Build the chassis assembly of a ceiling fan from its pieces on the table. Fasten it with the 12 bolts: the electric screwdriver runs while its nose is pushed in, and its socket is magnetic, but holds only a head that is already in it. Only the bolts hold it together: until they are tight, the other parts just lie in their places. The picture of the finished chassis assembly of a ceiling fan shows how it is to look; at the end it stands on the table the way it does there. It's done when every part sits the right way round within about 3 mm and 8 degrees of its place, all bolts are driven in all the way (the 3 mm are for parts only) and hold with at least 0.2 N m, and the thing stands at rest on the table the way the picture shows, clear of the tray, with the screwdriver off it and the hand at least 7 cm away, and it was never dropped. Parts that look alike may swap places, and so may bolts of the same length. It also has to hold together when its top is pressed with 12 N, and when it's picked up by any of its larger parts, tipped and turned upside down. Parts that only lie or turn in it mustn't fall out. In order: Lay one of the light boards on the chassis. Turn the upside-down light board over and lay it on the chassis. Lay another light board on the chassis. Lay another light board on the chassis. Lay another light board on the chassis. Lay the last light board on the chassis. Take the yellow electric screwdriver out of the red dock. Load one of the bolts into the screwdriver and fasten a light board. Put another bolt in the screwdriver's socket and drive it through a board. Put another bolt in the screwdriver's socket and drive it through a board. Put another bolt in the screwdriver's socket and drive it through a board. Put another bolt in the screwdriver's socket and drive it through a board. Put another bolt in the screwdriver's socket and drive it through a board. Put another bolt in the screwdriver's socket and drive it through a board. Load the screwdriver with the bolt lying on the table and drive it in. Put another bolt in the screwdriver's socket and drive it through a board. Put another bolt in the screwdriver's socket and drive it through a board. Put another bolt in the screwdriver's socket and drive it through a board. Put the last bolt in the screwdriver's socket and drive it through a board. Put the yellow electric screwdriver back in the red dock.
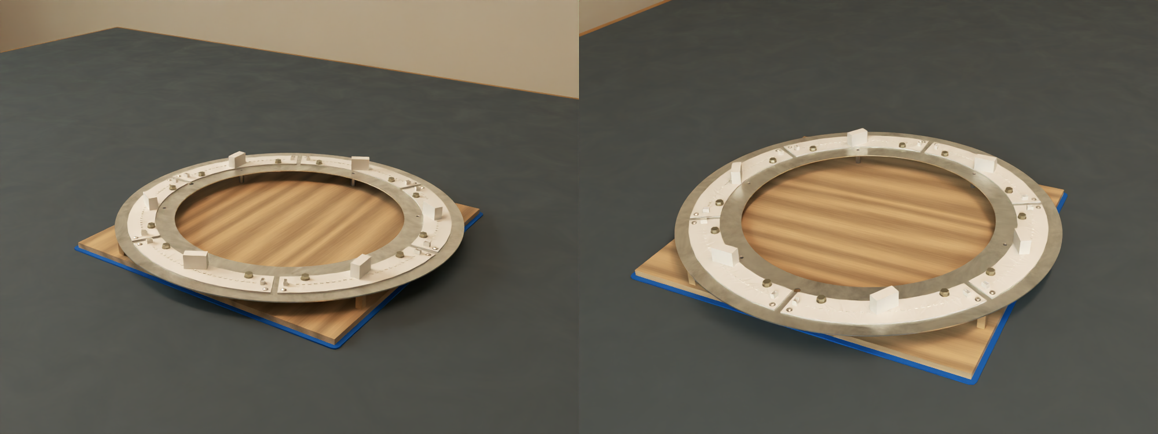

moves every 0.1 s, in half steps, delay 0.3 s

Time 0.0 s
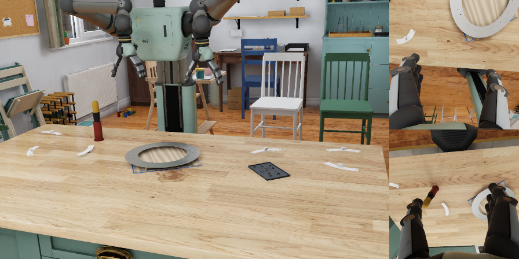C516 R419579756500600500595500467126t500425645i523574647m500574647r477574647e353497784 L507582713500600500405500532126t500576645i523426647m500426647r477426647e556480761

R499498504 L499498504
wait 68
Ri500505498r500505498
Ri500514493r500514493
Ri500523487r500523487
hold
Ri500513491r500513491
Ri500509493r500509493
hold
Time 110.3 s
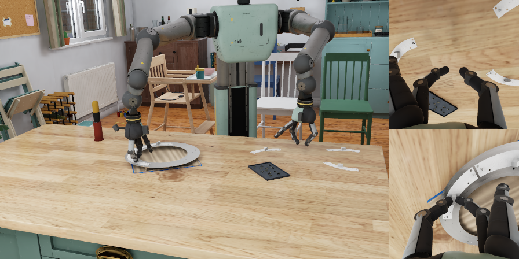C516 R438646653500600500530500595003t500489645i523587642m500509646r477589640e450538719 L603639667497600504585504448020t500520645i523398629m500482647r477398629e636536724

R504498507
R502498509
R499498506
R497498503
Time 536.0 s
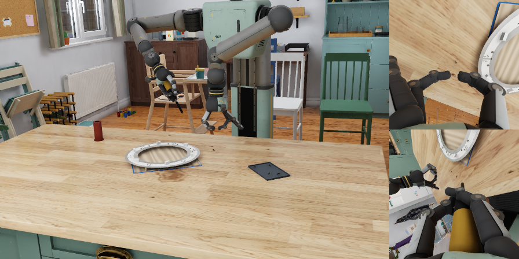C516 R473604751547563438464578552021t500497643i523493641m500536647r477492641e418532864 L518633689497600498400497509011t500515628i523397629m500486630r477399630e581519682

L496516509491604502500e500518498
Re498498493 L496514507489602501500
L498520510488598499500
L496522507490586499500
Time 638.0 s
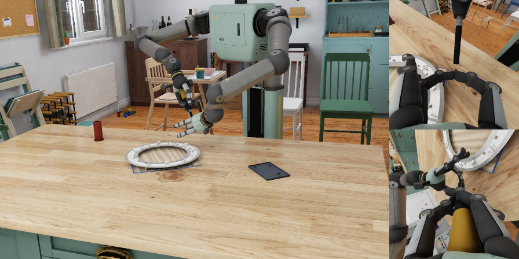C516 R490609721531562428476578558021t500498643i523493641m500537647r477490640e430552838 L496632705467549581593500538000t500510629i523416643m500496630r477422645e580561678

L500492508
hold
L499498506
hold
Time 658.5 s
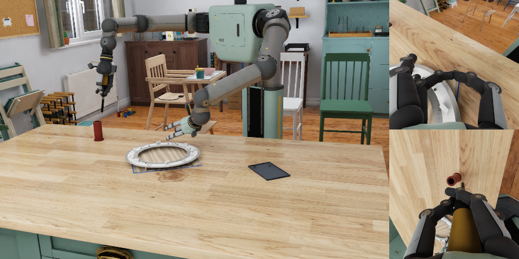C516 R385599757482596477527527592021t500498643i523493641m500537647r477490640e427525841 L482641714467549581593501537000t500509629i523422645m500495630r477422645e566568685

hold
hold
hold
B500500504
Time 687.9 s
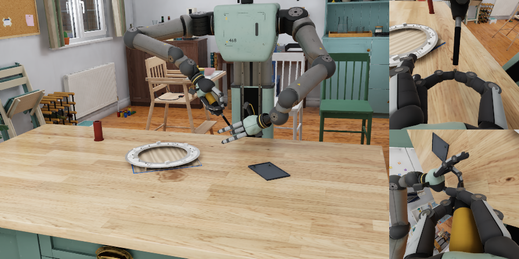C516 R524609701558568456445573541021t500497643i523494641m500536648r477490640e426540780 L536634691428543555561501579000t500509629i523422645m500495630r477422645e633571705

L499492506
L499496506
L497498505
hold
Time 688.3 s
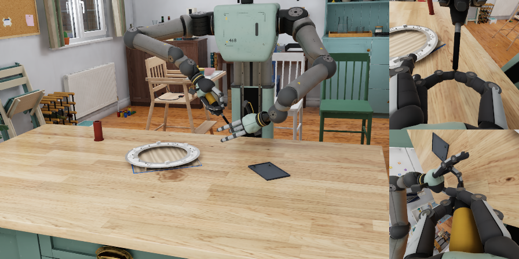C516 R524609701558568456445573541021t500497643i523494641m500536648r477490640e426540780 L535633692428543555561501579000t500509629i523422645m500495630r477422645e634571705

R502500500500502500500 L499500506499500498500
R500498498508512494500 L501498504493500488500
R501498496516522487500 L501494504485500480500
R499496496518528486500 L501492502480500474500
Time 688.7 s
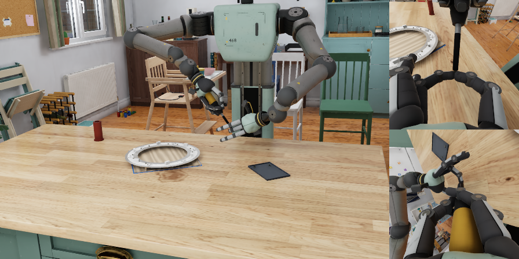C516 R524610701558568456446573542021t500497643i523494641m500536648r477490640e426540780 L535633692428543555561501579000t500509629i523422645m500495630r477422645e633572705

R499498498518530486500m500473493 L501494502480498474500
R499498498520532485500 L502494500485498480500
R497498497523534481500 L501496502487500484500
R497498497525536482500i500498499 L502496500
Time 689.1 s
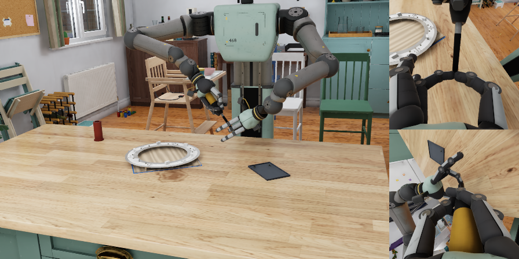C516 R524610700556569454462571560021t500497643i523494641m500536648r477490640e426541780 L535633692437561547561501580000t500509628i523422645m500495631r477422645e636569704

R496500499525538482500
R496500499526540480500
R496500499528542478500e501500494
R496500501528542478500
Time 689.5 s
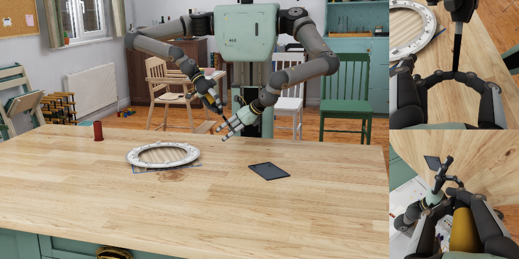C516 R523610699553570452491561579021t500497643i523494641m500536648r477490640e427543780 L535632692441568544561501580000t500509628i523422645m500495631r477422645e636567703

R496500501528540478500
R496500501528540478500
R498500501523536481500
R500500502513522489500 Lm500507496
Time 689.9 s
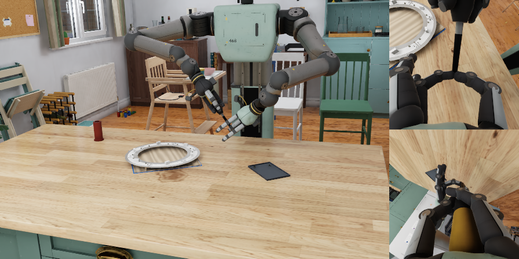C516 R521610699550571451526542587021t500497643i523494641m500536648r477490640e427543780 L535632692441568544561501580000t500509628i523422645m500494631r477422645e636568703

R500498502505506497500 Lt500497499m500508495
hold
hold
hold
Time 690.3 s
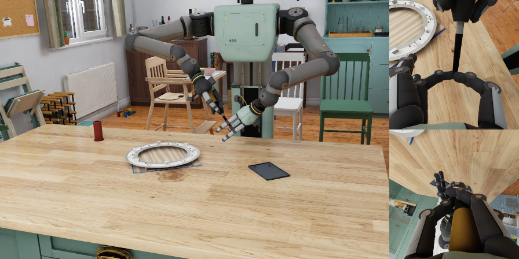C516 R520611699548573451543528586021t500497643i523494641m500536648r477490640e427544779 L535632692441568544561501580000t500508627i523422645m500496631r477422645e636568703

Lt500497499m500506497
Li500499500
Lm500507496
Li500501500
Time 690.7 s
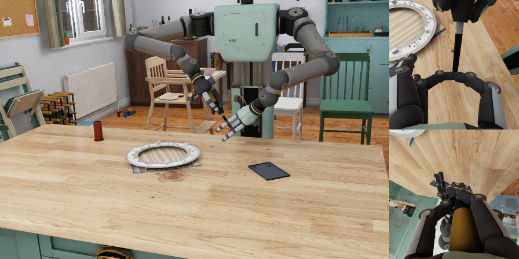C516 R520611699548573451543529586021t500497643i523494641m500536648r477490640e427544779 L535632692441568544561501580000t500508628i523422645m500497630r477422645e636568703

Lt500496498i500501500
hold
hold
hold
hold
Rt500519488
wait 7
Lt500499499i500494497m500503497r500494497
Lt500504500i500486492m500495499r500486492
Lt500508501i500481489m500490500r500481489
Li500485490m500490501r500483489
R501498502 Li500489492r500487490
Li500492494
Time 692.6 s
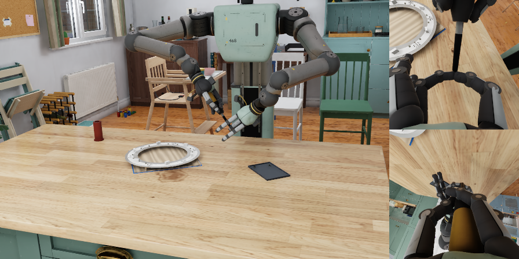C516 R521611699548573451543529585021t500497643i523494641m500536648r477490640e427544779 L535632692441568544561501580000t500510628i523410639m500493629r477410639e636568703

Lr500497497
hold
R499494504 Lr500497498
R496490507
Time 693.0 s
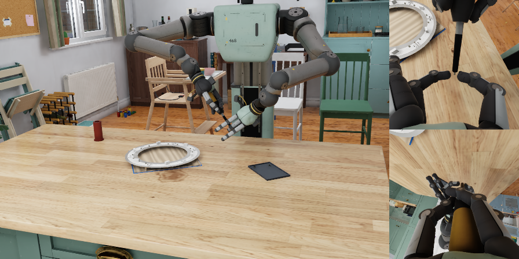C516 R521611699548573451543529585021t500497643i523494641m500536648r477490640e427544779 L535632692441568544561501580011t500515629i523397629m500486630r477400631e636568703

R491484510
R487482511 Lr500499499
R489482510
R494486509
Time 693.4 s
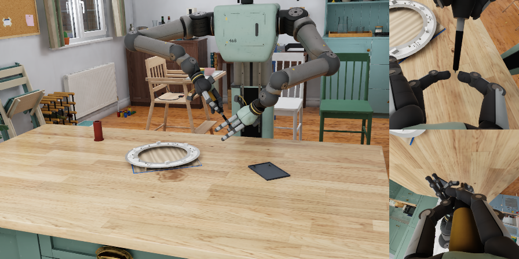C516 R519610700548573451543529585021t500497643i523494641m500536648r477490640e426543781 L535632692441568544561501580012t500515629i523397629m500486630r477398629e636568703

R497492505
hold
hold
hold
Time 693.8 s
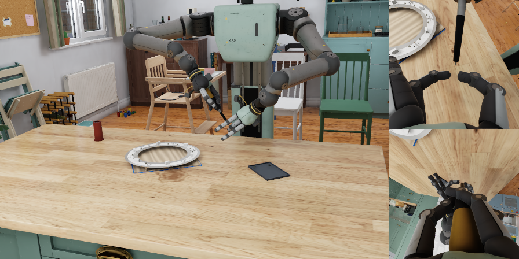C516 R518607701548573451543529585021t500497643i523494641m500536648r477490640e425541783 L535632692441568544561501580012t500516629i523397629m500486630r477397629e636568703

hold
hold
hold
hold
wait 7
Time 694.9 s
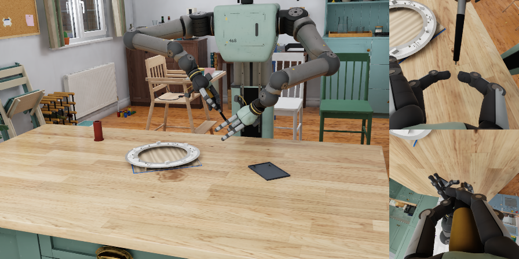C516 R518607701548573451543529585021t500497643i523494641m500536648r477490640e425541783 L535632692441568544561501580012t500516629i523397629m500486630r477397629e636568703

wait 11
R500496502 L504502501
R496494501 L509508496
R489492493501498504500 L517516488499498496500
R484494483499494512500 L525522473498496491500
R478498472499492518500 L534522457496492484500
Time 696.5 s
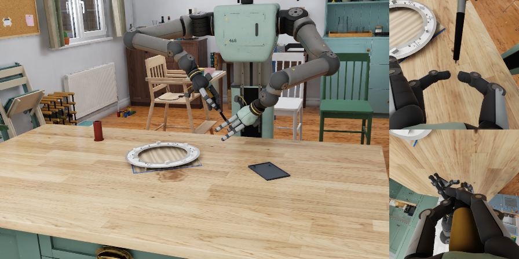C516 R517607701548573451543529585021t500497643i523494641m500536648r477490640e425541783 L536633691441568544561501580012t500516629i523397629m500486630r477397629e636568703

R470502462500488523500e515478458 L540520440494486476500
R465504452501486527500 L545512429491482469500
R461510443500484533500 L544504422488478464500e476450473
R460514436501482535500 L545500419487474462500e472438470
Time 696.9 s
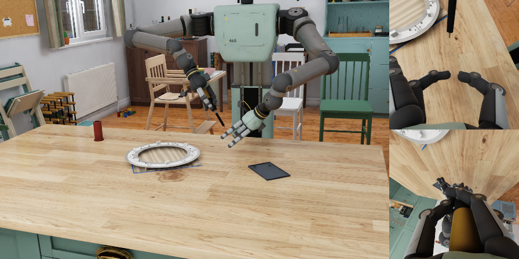C516 R512607695542578454534533588021t500497643i523494641m500536648r477490640e427538778 L543638682447576539555496583012t500516629i523397629m500486630r477397629e635565702

R459512434502482533500 L546500417485472461500e465442475
R460512436504482534500 L543500418483472463500
R460514438506480534500 L541502418482470465500
R462512437504480534500 L538506423481472468500
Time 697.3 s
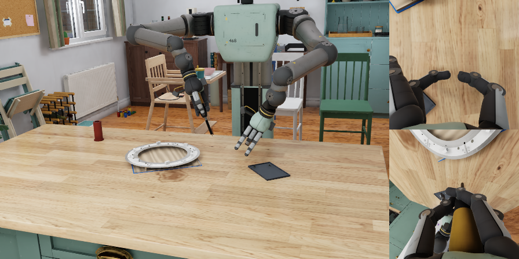C516 R503611681527587459513539591021t500497643i523494641m500536648r477490640e433534765 L553640664464591523537491592012t500516629i523397629m500486630r477397629e630553696

R464512437504480532500t500518488m500473492e559476437 L536514433482476473500
R469512445505482528500t500518489 L529522450486482480500e449496499
R472508454506486524500 L521526464491488487500
R480504466504490517500 L514524479493494494500
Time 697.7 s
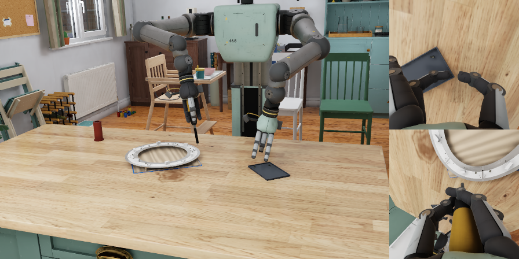C516 R493615665509594466487535593021t500497643i523494641m500536648r477490640e444529751 L562643645485599505514497599012t500516629i523397629m500486630r477397629e621549694

R488506481503494511500 L508524494497498497500
R492500490502496507500 L504510499
hold
L501500504
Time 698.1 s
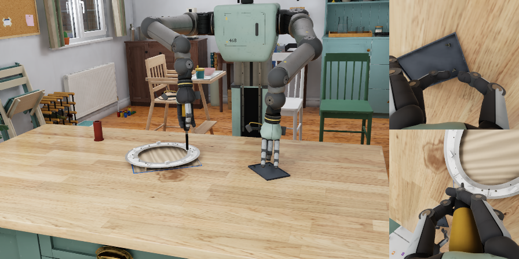C516 R489617659501595470477529593021t500497643i523494641m500536647r477490640e454526743 L565648640490599501509500600012t500516629i523397629m500486631r477397629e614550695

hold
hold
hold
hold
